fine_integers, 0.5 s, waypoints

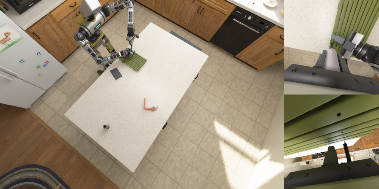R 490 125 56, 19 80 -57, -97 24 0, 0. L 451 130 186, 0 0 -100, -7 -100 0, 34. Base. Camera 1066 -690 1364, -13 27 -95, 85 53 4
49017,12452,5593,-14077,17955,7363,0,45094,13043,18559,31366,-1147,-45,3380,0,0,0

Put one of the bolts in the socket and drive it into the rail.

49038,12457,5581,-14077,17959,7365,0,45052,13081,18093,31361,-1160,-27,2380,-1,2,3
